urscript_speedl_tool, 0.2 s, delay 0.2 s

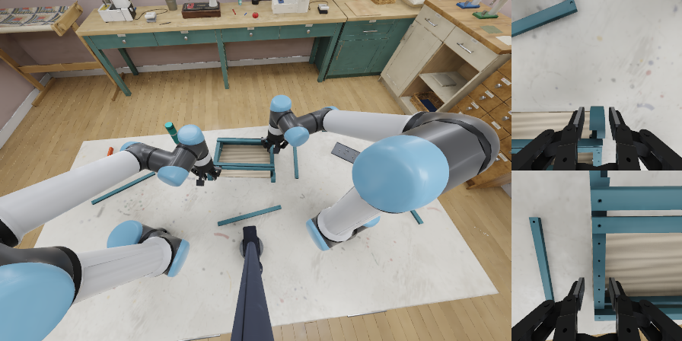R 90 728 541, -1 100 1, -100 -1 4, 36. L -210 716 380, -1 100 0, -100 -1 4, 36. Camera 847, 0 87 50, 100 0 0

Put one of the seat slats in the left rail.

speedl(in_tool([-0.077, -0.160, -0.001, -0.18, -0.08, 1.57]), a=5) # right
rq_move(138) # right
speedl(in_tool([0.000, 0.000, 0.000, 0.00, 0.00, 0.00]), a=5) # left
rq_move(147) # left
